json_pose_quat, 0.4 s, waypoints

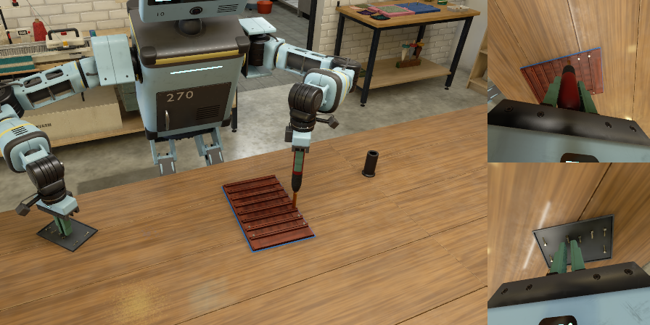R 390 -477 788, 0 1 -100, -74 -68 -1, 9. L 529 191 949, 0 0 -100, 87 -50 0, 30. Base. Camera 1350 -306 1604, -76 30 -57, 36 93 1
{"right": {"position": [0.390, -0.477, 0.788], "rotation": [0.003, -0.916, 0.402, 0.000], "gripper": 0.009}, "left": {"position": [0.529, 0.191, 0.949], "rotation": [0.001, 0.865, 0.501, -0.001], "gripper": 0.030}, "base": [0.000, 0.000, 0.000]}

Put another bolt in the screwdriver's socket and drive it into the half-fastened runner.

{"right": {"position": [0.390, -0.476, 0.783], "rotation": [0.003, -0.910, 0.414, 0.000], "gripper": 0.010}, "left": {"position": [0.529, 0.191, 0.944], "rotation": [0.001, 0.865, 0.501, -0.002], "gripper": 0.000}}
